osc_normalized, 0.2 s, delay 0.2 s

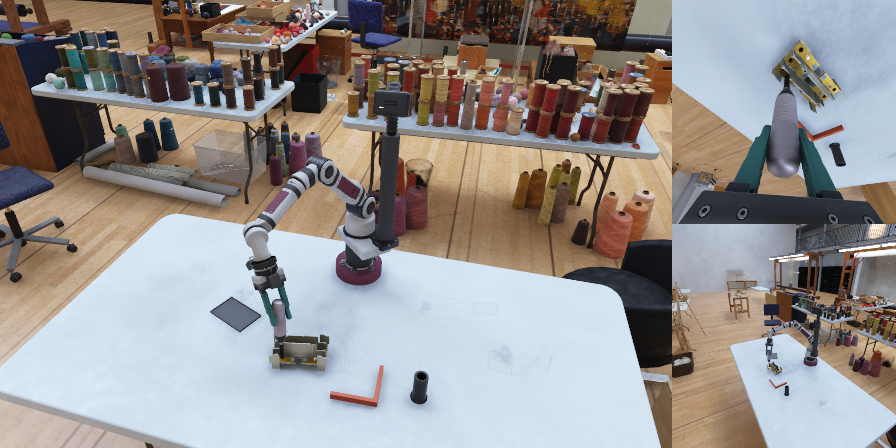R 425 290 201, -5 43 -90, -99 -12 0, 36. Camera 774 1251 1174, -40 -73 -55, -88 48 0

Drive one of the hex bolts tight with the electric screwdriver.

[0.000, 0.000, 0.000, 0.000, 0.000, 0.000, 1.00]
